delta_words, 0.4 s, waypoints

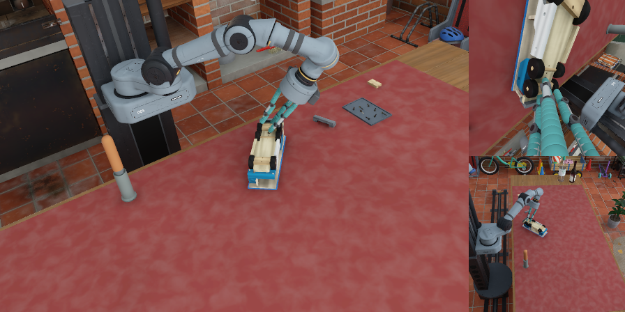R 13 814 1154, -56 82 12, -57 -29 -77, 31. Base. Camera 906, -8 63 77, 99 13 0

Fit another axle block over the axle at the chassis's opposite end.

R away 2 tipaway 0 close 9 B500501500
